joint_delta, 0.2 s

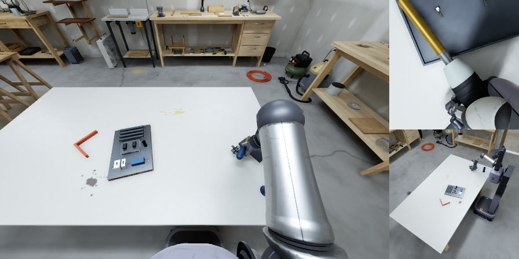R joints 113 3 -26 87 -110 57 -124, 521 -211 803, 42 80 -43, -37 -28 -88, 0, tips 14 55 98, 17 60 104, 4 32 101, -11 48 102. Torso joints 738. Base. Head 0 50. Camera 129 -2 1406, 65 0 -76, 0 -100 0

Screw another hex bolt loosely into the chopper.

R494498500493500497504500t501510494i500493498m500497499r500500500 B500500500
